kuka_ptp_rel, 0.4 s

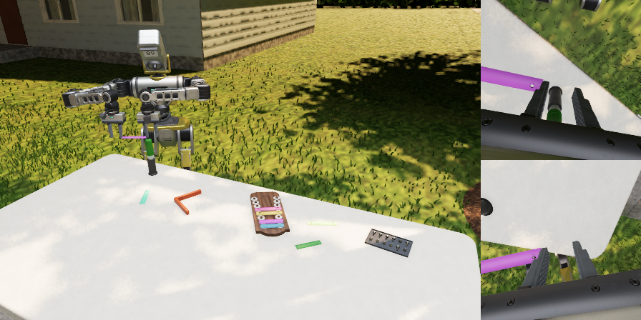R joints 89 49 -80 112 -87 100 69, 407 -193 174, 0 -2 -100, -10 -99 2, 38. L joints 96 12 -89 90 -84 93 73, 424 -7 174, 0 3 -100, 9 100 3, 38. Torso joints 343. Base. Camera 2163 336 835, -90 6 -43, 8 100 -2

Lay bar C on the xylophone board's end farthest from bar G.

R: PTP_REL {A1 0.10, A2 -6.14, A3 -1.15, A4 -4.22, A5 -0.92, A6 -1.07, A7 -2.83}
R: GRIP(40.0)
L: PTP_REL {A1 -0.30, A2 5.91, A3 -0.37, A4 5.04, A5 -0.30, A6 -0.21, A7 3.31}
L: GRIP(40.0)
SET_torso({t1 3.9})
SET_base({forward -14.9, left -0.9, turn_left 8.37})
